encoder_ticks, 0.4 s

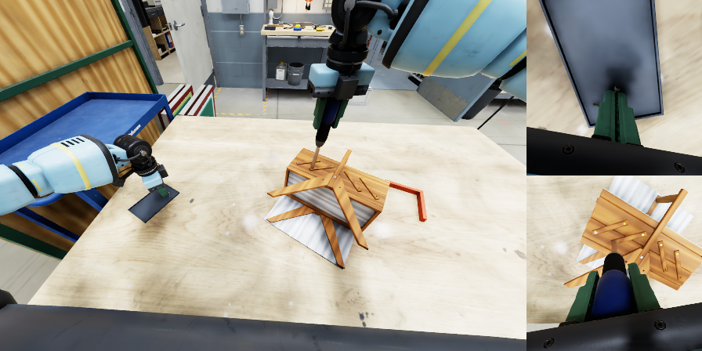R joints 136 21 -94 72 -75 97 41, 581 -126 318, 1 0 -100, 17 -99 0, 34. L joints 104 51 -95 75 -94 73 151, 568 399 16, 0 0 -100, 81 59 0, 2. Torso joints 403. Base. Head 3 48. Camera 193 5 546, 67 4 -74, 5 -100 0
3592,2291,977,2873,1200,3153,2519,34,3226,2631,963,2897,978,2873,3763,2,403,0,0,2048,2084,2592

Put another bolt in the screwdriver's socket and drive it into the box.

3602,2284,982,2859,1207,3171,2515,24,3246,2641,969,2916,981,2898,3771,0,403,0,0,2048,2084,2592
